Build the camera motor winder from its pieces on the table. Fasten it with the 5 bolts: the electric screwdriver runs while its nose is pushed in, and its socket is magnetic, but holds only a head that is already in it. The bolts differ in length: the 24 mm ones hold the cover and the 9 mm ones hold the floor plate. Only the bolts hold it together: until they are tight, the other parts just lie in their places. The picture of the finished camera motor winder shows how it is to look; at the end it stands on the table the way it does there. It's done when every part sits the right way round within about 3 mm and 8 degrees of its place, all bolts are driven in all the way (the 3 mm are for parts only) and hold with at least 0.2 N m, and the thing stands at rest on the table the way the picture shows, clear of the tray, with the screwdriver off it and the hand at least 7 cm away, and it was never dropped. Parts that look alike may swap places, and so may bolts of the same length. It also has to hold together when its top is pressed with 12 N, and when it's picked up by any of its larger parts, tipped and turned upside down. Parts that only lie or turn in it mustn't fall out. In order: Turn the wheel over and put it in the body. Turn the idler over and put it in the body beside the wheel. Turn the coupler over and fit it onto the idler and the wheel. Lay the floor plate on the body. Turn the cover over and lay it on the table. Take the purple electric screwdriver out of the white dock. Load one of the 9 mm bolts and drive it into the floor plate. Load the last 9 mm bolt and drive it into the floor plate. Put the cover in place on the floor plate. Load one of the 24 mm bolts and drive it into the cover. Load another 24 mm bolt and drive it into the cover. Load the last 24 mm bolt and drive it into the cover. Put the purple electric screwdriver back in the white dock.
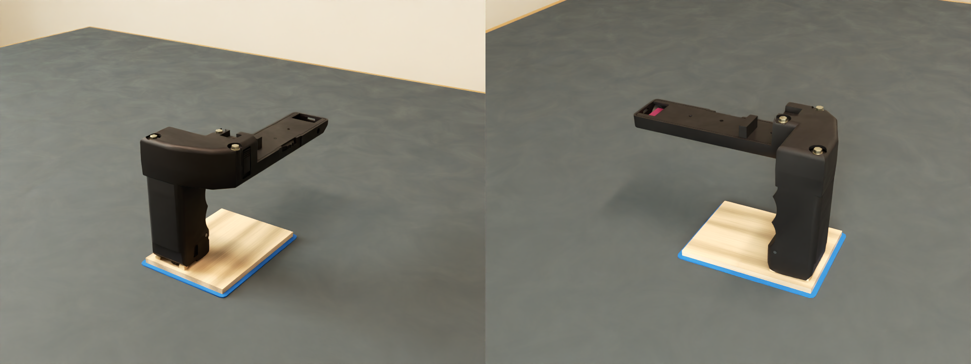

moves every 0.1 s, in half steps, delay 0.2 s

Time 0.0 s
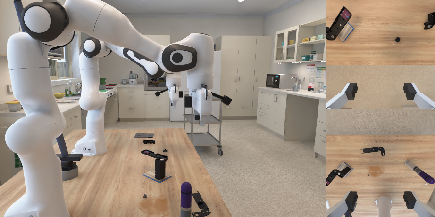C509 R532543450500600500505500400080e416464436 L515551586500600500495500600080e403464611

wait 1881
L498504501500500500460
L497514507500502500460
L495532515500506500460
L488556526500508500460
L482576535500512500469
L480586543500514500500
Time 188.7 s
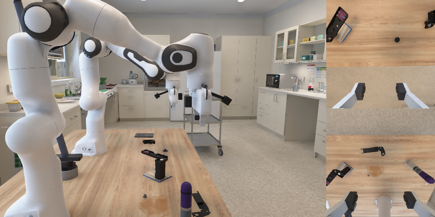C509 R532543450500600500505500400080e416464436 L514556588500600500497500600046e403464611

L480590548500514500500
L482590547500514500500
L482590544500514500500
L484590543501514497500
L485590544501514497500
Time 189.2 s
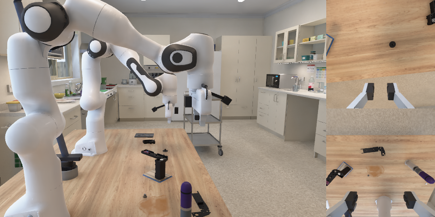C509 R532543450500600500505500400080e416464436 L509579600499600500511500599022e409465612

L482590544500514500500
L483590541500512500500
L484586535500510500500
L489578528502508499500
L494570513
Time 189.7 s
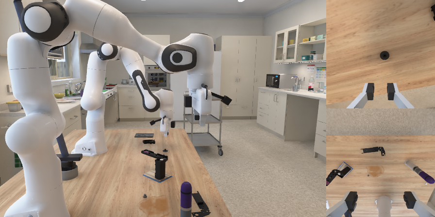C509 R532543450500600500505500400080e416464436 L505603611499600500523500597022e422469613

L497560502
L497542499499500498500
L497524499
L500510500
hold
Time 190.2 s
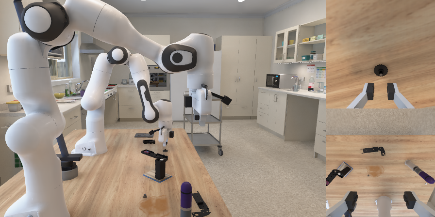C509 R532543450500600500505500400080e416464436 L503618614500600500526500597022e436476614

hold
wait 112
L500504500
L498510501
L498518501
L497522499
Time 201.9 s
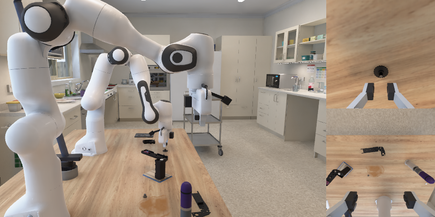C509 R532543450500600500505500400080e416464436 L503619614500600500526500597022e437477615

L499522498
L502520499
L503514501
L500508500
L500502500
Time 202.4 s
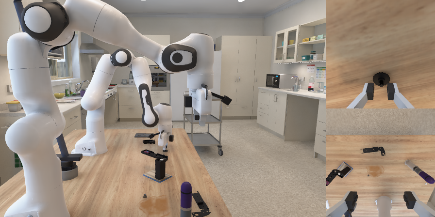C509 R532543450500600500505500400080e416464436 L503624614500600500526500597022e441480615

hold
L498500501500500500492
hold
L500500500
hold
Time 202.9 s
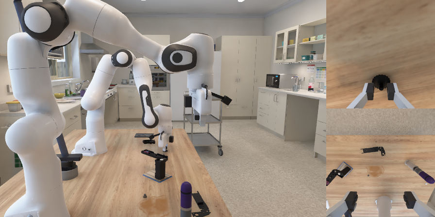C509 R532543450500600500505500400080e416464436 L503625614500600500526500597022e442481615

L500500500500500500494
L500500500
L500500500500500500497
hold
hold
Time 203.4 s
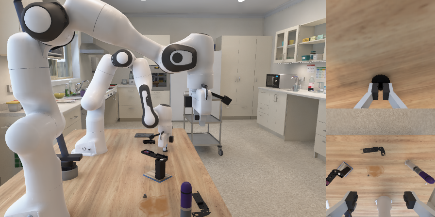C509 R532543450500600500505500400080e416464436 L503625614500600500526500597007e442481615

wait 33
R499500503502500499464 L500498500498500501500
R495504515507502500500 L499492498491496501500
R487510532513506502500 L501480497479490501500
R475516555523510503500 L501462490463482501500e467480558
R466518575533514503500 L500444481452476502500
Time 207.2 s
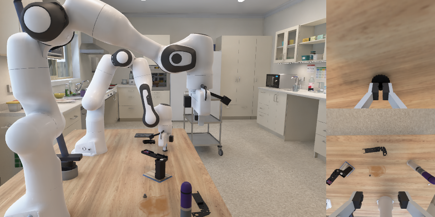C509 R531543452500600504504504400053e415464436 L503624613499600495524505597006e441480616

R459520586538516505500 L499428468444472504500
R454522594541516505500 L499416456439472507500e443470518
R454522597542516507500 L499410449436474511500
R454520597543518509500 L495410447434476515500
R455518598542516512500 L491412447434476519500
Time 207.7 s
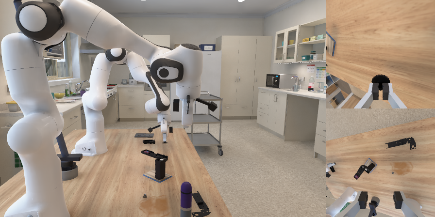C509 R521549473498594534490534407044e410463437 L502607605503587451501549587006e430474627

R456518597542514512500 L490416442435480521500
R455520595543514513500 L490426434435484521500
R453522595542514514500 L486438424435486524500
R454524597542512514500 L485448415434488526500
R455524598543510516500 L483454412434492526500
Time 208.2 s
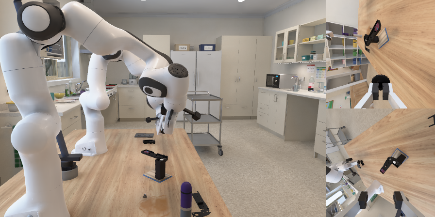C509 R509554499496573568472564429044e408463438 L500586589505547412476586545006e422470627

R455524598542510519500 L483458412432494527500
R455520598539510518500 L483458412434498526500
R462518591534508514500 L482458413439502526500e554548549
R469516583528504511500 L481460415444504523500
R481518573516502507500 L487466426457504517500
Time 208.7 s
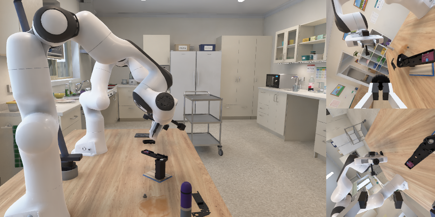C509 R498560525495544590456580459044e414464442 L496574566505492400452587491006e430476635

R491518562507500503500 L493472436474502511500
R497514544503500501500 L498480454487502506500
R498510527 L499490472
R498506513 L500496488
R500502504
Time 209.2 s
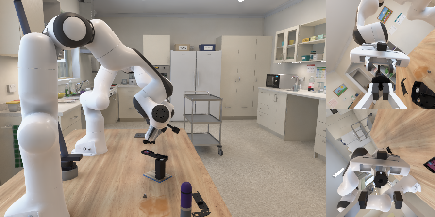C509 R494564541495534594452582468044e422467449 L494567550505466406442576470006e440484640

hold
hold
L500500500
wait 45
R499502503
R498504508501502502500
R498506515503502501500
R499506517
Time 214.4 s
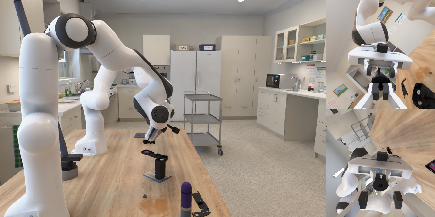C509 R494564542495534594452582468044e423467450 L494566549505466406442576470006e440484640

R499506514502502499500
R500504512
R499504510
R500500507
hold
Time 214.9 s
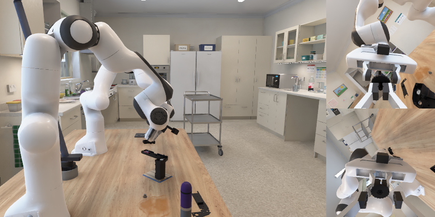C509 R494566546497532595451582470044e425468451 L494566549505466406442576470006e440484640

R499500503
hold
R500500500501500502492
hold
R500500500500500500500
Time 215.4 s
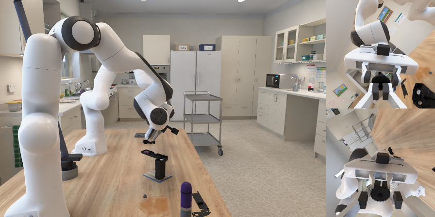C509 R494566547497532595451582470044e425469452 L494566549505466406442576470006e440484640

R500500500500500500492
R500500500
hold
hold
R500500500500500500492
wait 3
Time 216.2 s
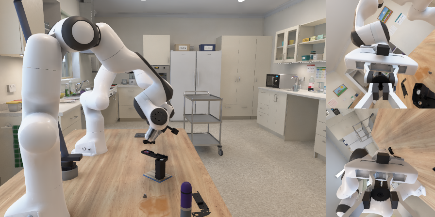C509 R494566547496532595451582471032e425469452 L494566549505466406442576470006e440484640

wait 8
L500500500500500500516
hold
hold
hold
L501500502
L501504509
R500500500499498498500 L500508523
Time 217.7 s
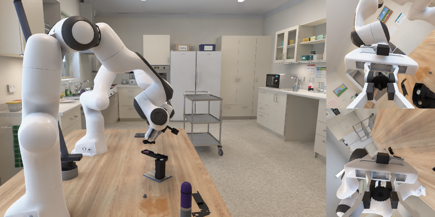C509 R494566547496532595451582471032e425469452 L494566549505466406442576470022e440484640

R501500497493496493500 L498510543
R500500493486494485500 L497510560
R500498488474490474500 L497506579
R499498484465484465500 L495500592
R500496481459478460500 L495492599
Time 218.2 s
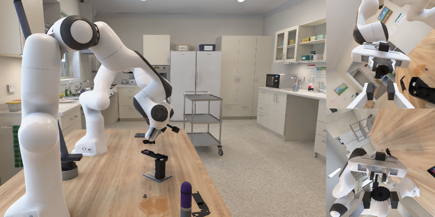C509 R494566546496539592459583463032e424468451 L493569559505466406442576470022e439484642

R498502482457474461500 L494486593
R498512485457472461500 L496488570
R494524487456468463500 L499492545
R490534492457466468500 L501496521
R490540495458464470500
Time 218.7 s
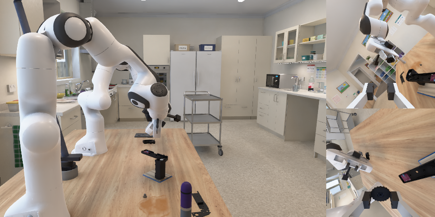C509 R493567541497571570500570429032e418466450 L492567581505466406442576470022e431481647

R488544496457460472500
R488544496458458477500
R489546493458458481500
R489546490457456484500
R489546490459456487500
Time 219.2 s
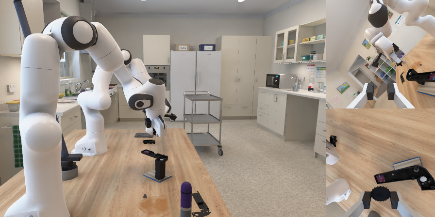C509 R491578540498593535543533416032e421468454 L492566583505466406442576470022e431482648

R490544492461460491500 L498500501
R493544493471470494500
R495542496480480498500
R497544499
R498540501
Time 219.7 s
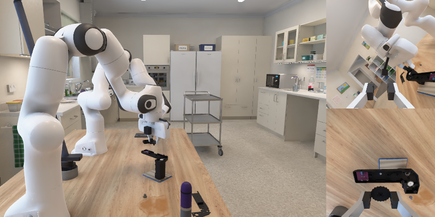C509 R488590537500600503572502430032e427472460 L492566583505466406442576470022e431482648

R498530501500500500500
R498520501
hold
hold
hold
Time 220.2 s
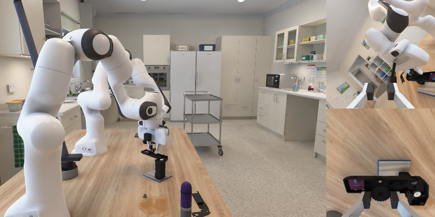C509 R488599538500600500573500432032e431475465 L492566583505466406442576470022e431482648

R500500500
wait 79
R500502500
R500504500
R500506500
R500508500
R500510500
R500510500501502502500
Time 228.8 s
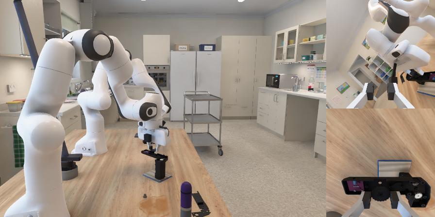C509 R488599537500600500573500432032e432475465 L492566583505466406442576470022e431482648

R498508501
R500506500
R500504500
R501504502
R499504503
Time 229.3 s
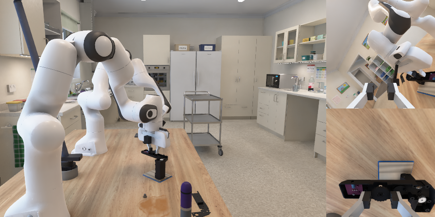C509 R488602538499600500573501431032e433476466 L492566583505466406442576470022e431482648

hold
R499500498
R501502497
hold
R502502499
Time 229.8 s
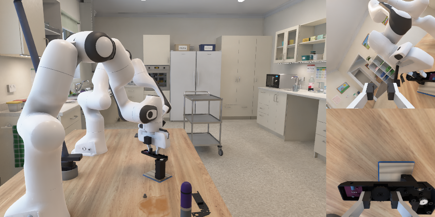C509 R488602538499600500573501431032e433477466 L492566583505466406442576470022e431482648

R500504500
hold
R500504500
hold
R500502500
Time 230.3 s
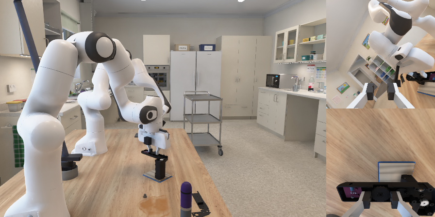C509 R488603538499600500573501431032e434477467 L492566583505466406442576470022e431482648

hold
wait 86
R500500500500500500514
R500500500500500500506
hold
hold
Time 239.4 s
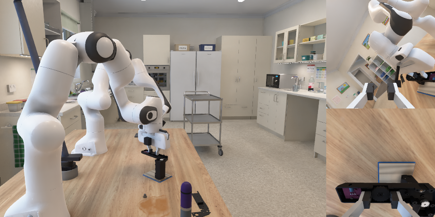C509 R488603538499600500573501431033e434477467 L492566583505466406442576470022e431482648

hold
hold
hold
R500494500
R500488500
R500476500
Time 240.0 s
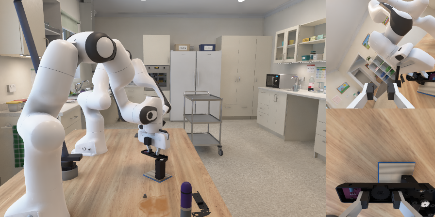C509 R488603538499600500573501431038e434477467 L492566583505466406442576470022e431482648

R500468500
R501470502
R501480502
R500490500
hold
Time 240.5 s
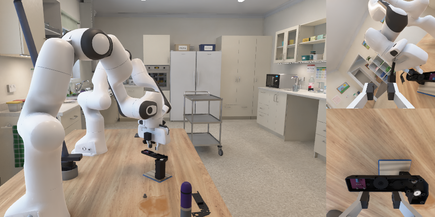C509 R488597538499600500573501431038e431475464 L492566583505466406442576470022e431482648

hold
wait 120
R500498500
R500494500
R500480500500502500500
R499464498500504500500
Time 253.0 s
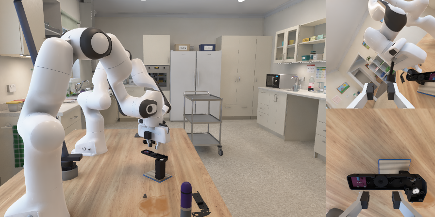C509 R488596538499600500573501431038e430474464 L492566583505466406442576470022e431482648

R498452492500510500500
R498448478500516500500
R496450455500520500492
R494456429500522500500
R489464410498522501500
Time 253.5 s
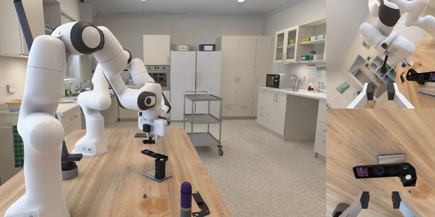C509 R487585535499600501566501425038e425471459 L492566583505466406442576470022e431482648

R486472401498522501492
R485476399498524501500
R487478398498524501492
R489478399498522501500
R489476399498522501496
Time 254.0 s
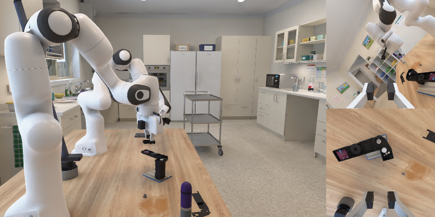C509 R484576510500600501549501413017e410464444 L492566583505466406442576470022e431482648

R488478397498522501500
R488484392498524501500
R490490391498524501500e441508454
R488496392498522501500
R486498393498522501500
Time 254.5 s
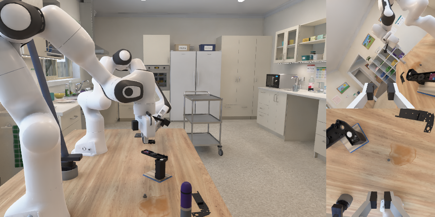C509 R481571482500600501529501404012e392463431 L492566583505466406442576470022e431482648

R489500394498524501500
R490500391497524499500
R487502391497522499500
R488502392498522501500
R489500394498524501500
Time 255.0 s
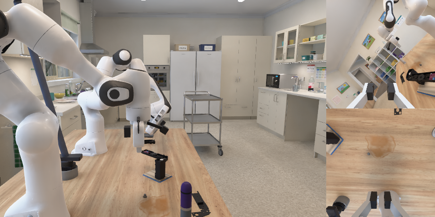C509 R478571454500600501508501400012e377467423 L492566583505466406442576470022e431482648

R491500393497524499500
R490500391497522499500
R488502392497522502500
R486500393497524502500
R485500392497524499500
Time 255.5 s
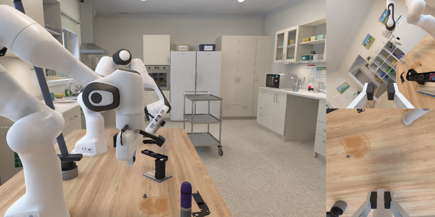C509 R475571426500600502487502401012e366471426 L492566583505466406442576470022e431482648

R487500391497524499500
R488502392497524499500
R489506394498522501500e532486502
R488516397498522501500
R489534401497524502500
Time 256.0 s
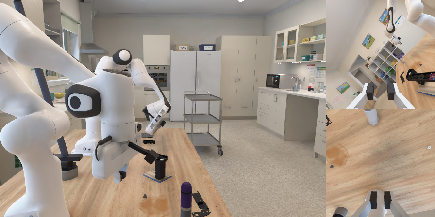C509 R471571398500600501466501406012e368470430 L492566583505466406442576470022e431482648

R489550406496524500500
R491560409497524499500
R490566412497524499500
R492570414497522499500
R493570413497522499500
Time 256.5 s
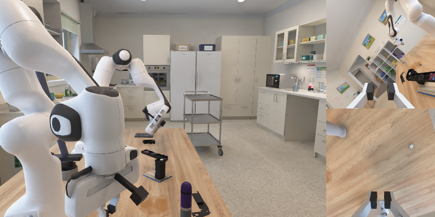C509 R469583373500600501447501415012e385465426 L492566583505466406442576470022e431482648

R492568411498524501500
R492566411497524502500
R490564412496522500500
R490566419496520500500
R491568433497518499500
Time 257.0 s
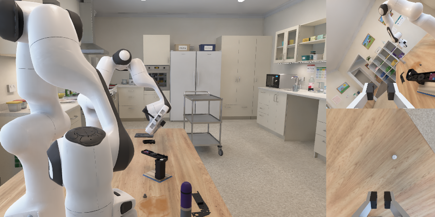C509 R467600350500600501430501429012e418466418 L492566583505466406442576470022e431482648

R494568456498512501500
R495564477
R498554492
R499538498
R503522501
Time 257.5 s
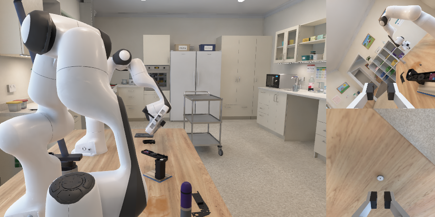C509 R465617338500600501423501437012e440478408 L492566583505466406442576470022e431482648

hold
hold
hold
hold
hold
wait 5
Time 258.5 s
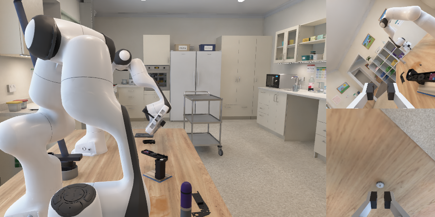C509 R465621338500600500423500437012e444481406 L492566583505466406442576470022e431482648

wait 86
R500502500497500499500
R499506503494500499500
R499512503493500497500
R499516503491500496500
R498518504489502497500
R499516503492500498500
R498512501
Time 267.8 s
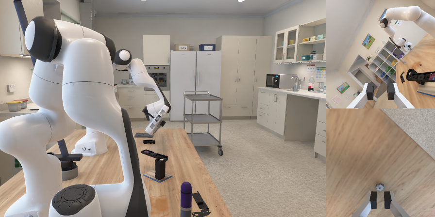C509 R465623338502600495423498437012e444482404 L492566583505466406442576470022e431482648

R500508500
R500506500
hold
hold
hold
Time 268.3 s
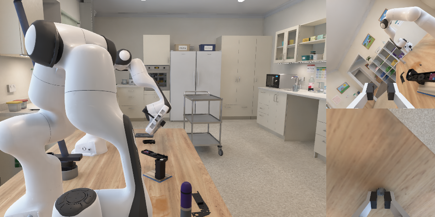C509 R465626339503600492423497437012e445484402 L492566583505466406442576470022e431482648

R500500500500500500497
hold
hold
R500500500500500500497
hold
hold
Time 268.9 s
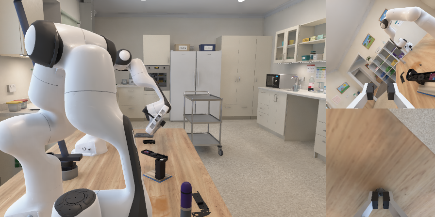C509 R465626339503600492423497437002e445484402 L492566583505466406442576470022e431482648

hold
R500500500500500500497
hold
hold
R500500500500500500505
hold
